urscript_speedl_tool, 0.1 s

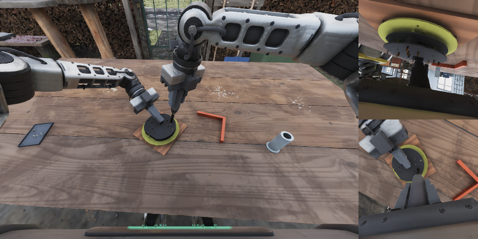R -9 264 303, -19 98 4, 80 13 59, 31. L -78 373 314, 63 56 -53, 64 0 77, 0. Base. Head 0 50. Camera 435, 0 77 64, 100 0 0

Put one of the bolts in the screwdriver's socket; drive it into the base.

speedl(in_tool([-0.005, 0.003, -0.002, 0.00, 0.00, 0.00]), a=5) # right
rq_move(206) # right
speedl(in_tool([0.000, 0.000, 0.000, 0.00, 0.00, 0.00]), a=5) # left
rq_move(255) # left
set_base([0.000, 0.000, 0.00])
set_head([0.00, 0.00])
